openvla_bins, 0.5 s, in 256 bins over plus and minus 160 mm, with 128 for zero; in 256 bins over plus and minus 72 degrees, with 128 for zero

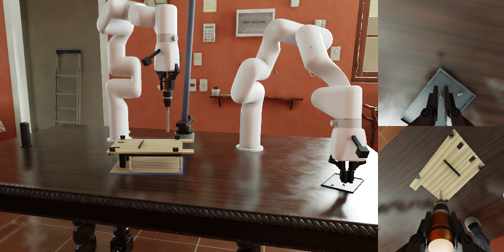R -82 -159 1177, -1 98 18, -68 -14 72, 34. L 502 156 990, -1 100 2, -100 -1 4, 10. Camera 386, 1 -98 -19

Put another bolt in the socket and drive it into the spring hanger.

128 128 128 128 128 128 68 128 132 129 128 129 128 29
